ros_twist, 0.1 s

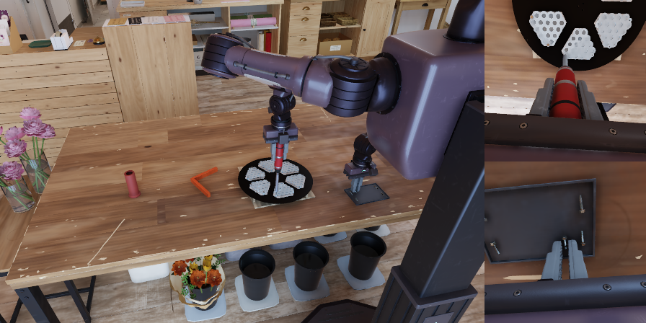R 410 -81 777, 0 0 -100, -7 100 0, 8. L 418 249 975, 0 0 -100, 0 -100 0, 29. Base. Camera -520 563 1644, 80 -16 -58, -20 -98 -1

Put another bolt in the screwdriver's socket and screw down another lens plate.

right_twist: {linear: {x: -0.007, y: -0.004, z: -0.015}, angular: {x: 0.00, y: 0.00, z: 0.00}}
right_gripper: {position: 0.009}
left_twist: {linear: {x: 0.000, y: 0.000, z: 0.000}, angular: {x: 0.00, y: 0.00, z: 0.00}}
left_gripper: {position: 0.000}
cmd_vel: {linear: {x: 0.000, y: 0.000}, angular: {z: 0.00}}
